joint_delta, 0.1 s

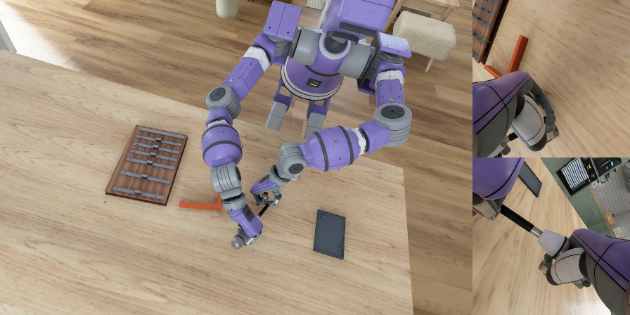R joints 102 23 -55 53 81 -57 -65, 731 -111 31, 36 -4 -93, 27 96 6, 0, tips 35 64 102, 20 38 68, 6 37 67, -9 33 62. L joints 133 4 -113 72 98 -54 -38, 589 -61 26, 35 39 -85, 10 89 45, 0, tips 18 -40 106, 19 -51 108, 6 -45 62, -10 -43 56. Torso joints 291. Base. Camera 1077 -156 902, -59 -5 -81, -26 96 13

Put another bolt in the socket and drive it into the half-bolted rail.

R502500501499502496499500t499501499i500508489m500507492r499509493 L496510503515500508500500t501494496i501503498r500500500
